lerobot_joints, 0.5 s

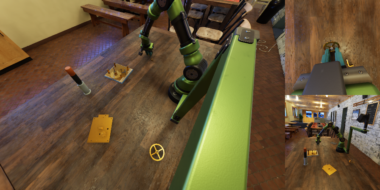R joints 5 37 -20 107 -38 33 79, 395 -245 28, 4 -47 -88, -99 -15 4, 19. Camera 19 441 534, 30 -46 -83, -84 -55 0
{"j1.pos": 4.5, "j2.pos": 37.3, "j3.pos": -19.7, "j4.pos": 107.3, "j5.pos": -38.2, "j6.pos": 33.0, "j7.pos": 79.0, "grip.pos": 21}

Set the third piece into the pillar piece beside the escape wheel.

{"j1.pos": 4.5, "j2.pos": 37.7, "j3.pos": -19.8, "j4.pos": 106.9, "j5.pos": -38.3, "j6.pos": 33.4, "j7.pos": 78.9, "grip.pos": 0}
